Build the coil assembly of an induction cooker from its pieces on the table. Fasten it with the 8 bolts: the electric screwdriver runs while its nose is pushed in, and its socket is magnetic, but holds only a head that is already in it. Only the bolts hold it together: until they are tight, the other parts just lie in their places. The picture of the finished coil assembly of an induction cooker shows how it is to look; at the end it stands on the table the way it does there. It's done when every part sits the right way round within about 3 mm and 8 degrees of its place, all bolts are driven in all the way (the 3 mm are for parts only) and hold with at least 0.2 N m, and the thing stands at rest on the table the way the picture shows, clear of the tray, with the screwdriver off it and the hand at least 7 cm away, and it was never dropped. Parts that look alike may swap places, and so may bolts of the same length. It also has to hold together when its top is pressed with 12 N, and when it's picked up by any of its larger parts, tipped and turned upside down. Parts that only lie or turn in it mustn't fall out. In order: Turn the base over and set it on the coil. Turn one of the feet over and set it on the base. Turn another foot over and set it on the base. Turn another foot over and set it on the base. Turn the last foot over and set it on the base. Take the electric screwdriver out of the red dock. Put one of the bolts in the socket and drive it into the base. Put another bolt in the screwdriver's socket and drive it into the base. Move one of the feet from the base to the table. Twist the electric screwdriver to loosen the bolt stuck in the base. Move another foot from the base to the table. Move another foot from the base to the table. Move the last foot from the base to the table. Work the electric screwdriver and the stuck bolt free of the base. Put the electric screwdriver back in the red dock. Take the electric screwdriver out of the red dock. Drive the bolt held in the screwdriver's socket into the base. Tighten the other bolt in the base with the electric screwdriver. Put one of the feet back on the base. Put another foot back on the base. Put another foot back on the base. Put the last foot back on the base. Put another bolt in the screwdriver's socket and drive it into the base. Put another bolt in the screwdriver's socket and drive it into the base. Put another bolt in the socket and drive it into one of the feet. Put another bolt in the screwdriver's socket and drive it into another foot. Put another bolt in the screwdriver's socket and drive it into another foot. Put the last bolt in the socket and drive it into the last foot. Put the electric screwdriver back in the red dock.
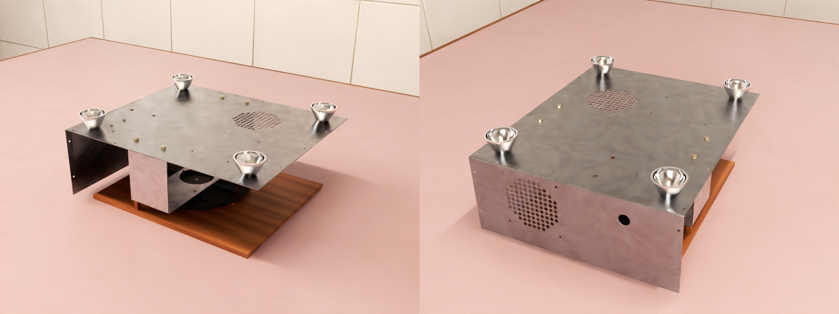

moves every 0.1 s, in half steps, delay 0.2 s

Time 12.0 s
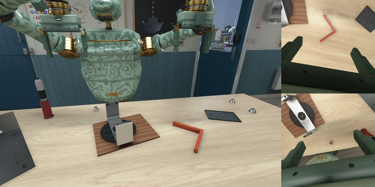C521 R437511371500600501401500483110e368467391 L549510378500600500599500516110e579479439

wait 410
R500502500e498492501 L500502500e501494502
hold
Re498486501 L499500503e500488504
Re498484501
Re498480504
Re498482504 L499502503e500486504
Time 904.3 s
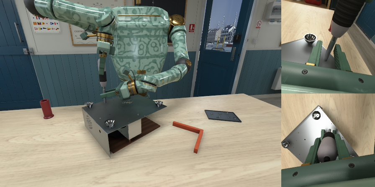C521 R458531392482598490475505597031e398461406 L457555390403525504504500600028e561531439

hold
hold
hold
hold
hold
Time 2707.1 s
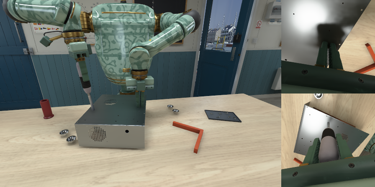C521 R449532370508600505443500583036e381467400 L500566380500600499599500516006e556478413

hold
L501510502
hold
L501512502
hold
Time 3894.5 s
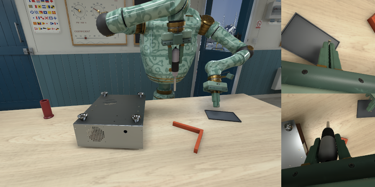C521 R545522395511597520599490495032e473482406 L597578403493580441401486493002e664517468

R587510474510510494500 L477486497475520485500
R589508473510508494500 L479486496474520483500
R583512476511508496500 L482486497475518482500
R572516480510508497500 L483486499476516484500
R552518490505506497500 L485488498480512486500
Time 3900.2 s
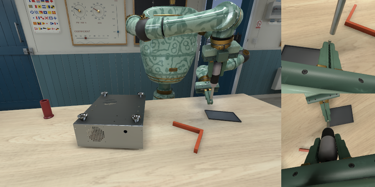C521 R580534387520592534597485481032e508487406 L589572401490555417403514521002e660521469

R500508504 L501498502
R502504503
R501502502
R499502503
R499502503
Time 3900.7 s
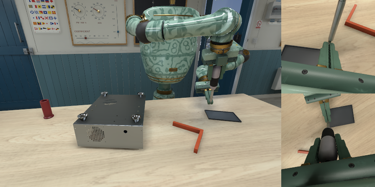C521 R581536388521592534597485481032e508488407 L589572401490555417403514521002e660521469

R499502503
hold
R501500502
hold
hold
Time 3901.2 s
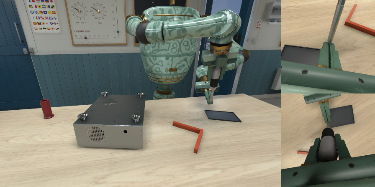C521 R581537388521591535597485481032e508489407 L589572401490556417403514521002e660521469

hold
hold
Re494478494
R499500503
hold
hold
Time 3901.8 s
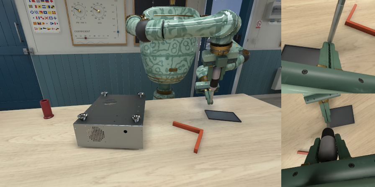C521 R581537388521591535597485481032e507486406 L589573401490556418403514521002e661521469

hold
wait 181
L498498501499500498538
hold
hold
hold
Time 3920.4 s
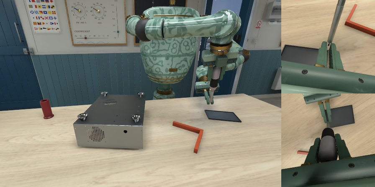C521 R581538388520592535597485481032e507486406 L589572401490555417403515521037e660521468

R499492498 L501496506
R497484495 L502492515
R496470493 L504474519
R495454491 L502448515
R495438491 L502428508e518474494
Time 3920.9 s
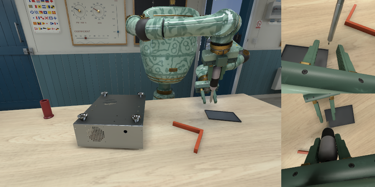C521 R581536387521592534597485481032e507484406 L589571403491556417403515521040e662521470

R497424495 L500420504
R497418499 L499430503
R498424504 L498452501
R498438504 L500472500
R498460501
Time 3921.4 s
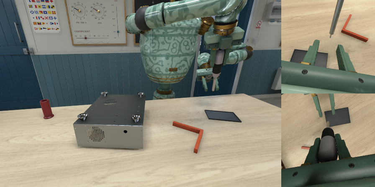C521 R580515386520592534597485481032e507473405 L589552405490556417404515521040e665515468

R500478500 L498498501
R501490502
hold
hold
hold
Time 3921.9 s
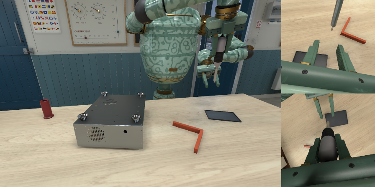C521 R580510386520592534597485481032e507469405 L589550405491555417403515521040e665515468

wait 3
B499498500
B497492500
R497496502 B493484499
B490476499
B487469498
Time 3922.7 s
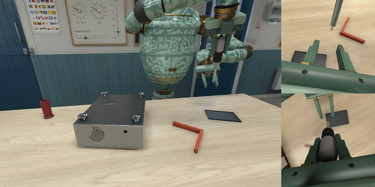C521 R576510387520592535597486481032e503469406 L586551406490556417403515521040e661515469

B485463498
B483459498
L498498501 B481455498
B481453498
B480452498
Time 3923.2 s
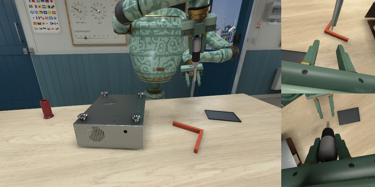C521 R550510392521592534597485480032e480469411 L560550411490555417404515522040e639515473

B481454498
B482457498
B483461498
B486466498
B489472499
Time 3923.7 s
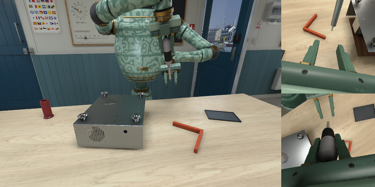C521 R526510397521592534597485480032e453469417 L536550416489555417404515523040e613515478

B491479499
B494487499
hold
hold
hold
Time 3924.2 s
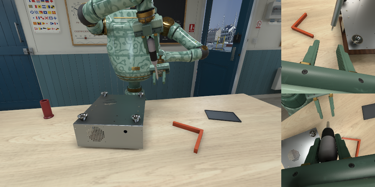C521 R515510400521592534597485479032e443469420 L525550419489555417404515523040e602515480

hold
hold
hold
hold
hold
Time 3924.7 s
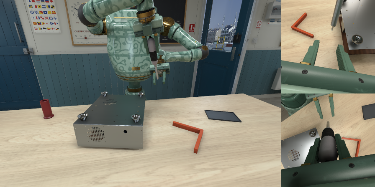C521 R515510400521592534597485479032e443469420 L526550419489555418404515523040e602515480

hold
hold
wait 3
R497498502
R488500503498500501500
R473502505495500503500
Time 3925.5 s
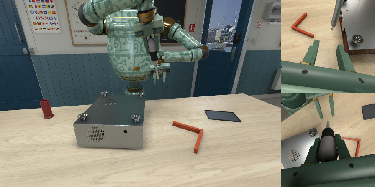C521 R515510400521592534597485479032e443469420 L526550419489555418404515523040e602515480

R449504512491500505500
R428504520490500506500
R411504523489500509500
R399506523487500510500
R397510522486500511500
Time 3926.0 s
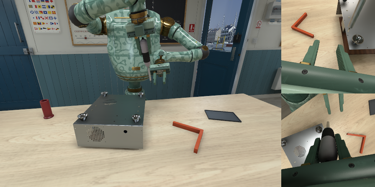C521 R499512403516595525597489480032e425470419 L525550419489555418404515523040e602515480

R395512523486500511500
R398508524486500511500
R399504526486500511500
R399504523486498511500
R405506517486498511500
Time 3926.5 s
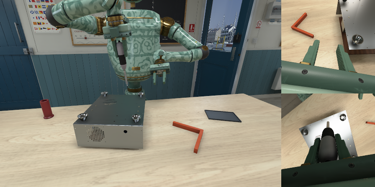C521 R474515408508599511598494481032e398469425 L526550419489555418404515523040e602515480

R421514512489500509500
R440524508492500507500
R467528503496500505500
R489526502
R498514501
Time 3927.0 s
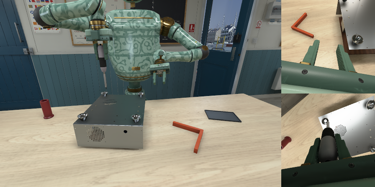C521 R452520412500600500598499482032e383469433 L525550419489555418404515523040e602515480

hold
hold
hold
hold
hold
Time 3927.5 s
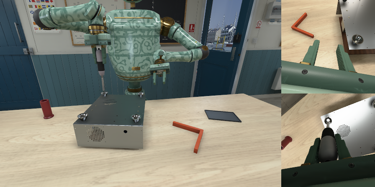C521 R452522412500600500598500482032e383470433 L526550419489555418404515523040e602515480

hold
hold
hold
hold
hold
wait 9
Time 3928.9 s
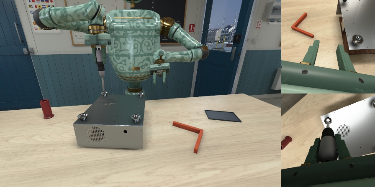C521 R452522412500600500598500482032e383470433 L526550419489555418404515523040e602515480

hold
hold
hold
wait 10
R501500502
R502504503
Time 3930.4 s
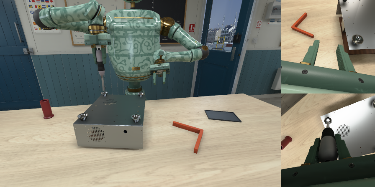C521 R452522412500600500598500482032e383470433 L526550419489555418404515523040e602515480

R500506504
R499508503
R499510503
R501508502
R501506502
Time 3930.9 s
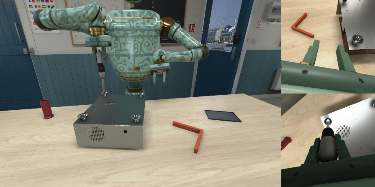C521 R452525412500600500598500482032e383472433 L525550419489555418404515523040e602515480

R500506500
R498504501
hold
R501500502
hold
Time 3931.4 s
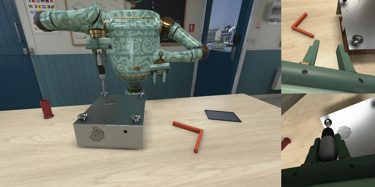C521 R452527412500600500598500482032e383473433 L525550419489555418404515523040e602515480

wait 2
R498498501
hold
R501500502
R501500502
hold
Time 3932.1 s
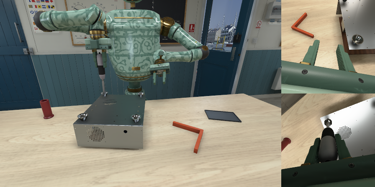C521 R452527412500600500598500482032e383473433 L525550419489555418404515523040e602515480

R500500500
hold
R498500501
R498500501
R500500500
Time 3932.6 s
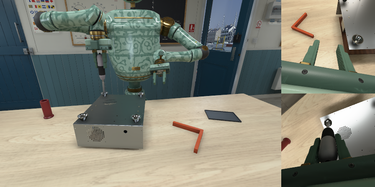C521 R452528412500600500598500482032e383473433 L526550419489555418404515523040e602515480

R500500500
R501502502
hold
hold
hold
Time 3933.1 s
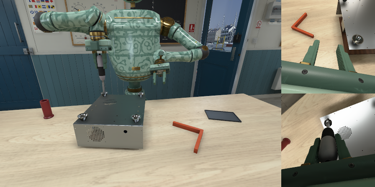C521 R452529412500600500598500482032e383474433 L526550419489555418404515523040e602515480

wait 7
R500502500
R500506500
R500508500
hold
R500506500
hold
